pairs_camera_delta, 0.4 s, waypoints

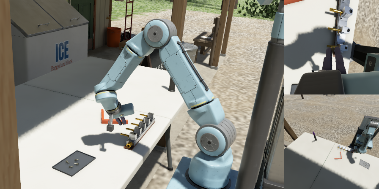R -92 121 1393, 27 66 70, 96 -23 -15, 8. Base. Camera 720, 9 -93 -36

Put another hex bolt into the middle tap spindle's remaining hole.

position x=+52 y=-5 z=+59 rotation rx=+10.7 ry=+8.1 rz=+17.9 grip=-8 | base forward=+0 left=+0 turn_left=+0.0
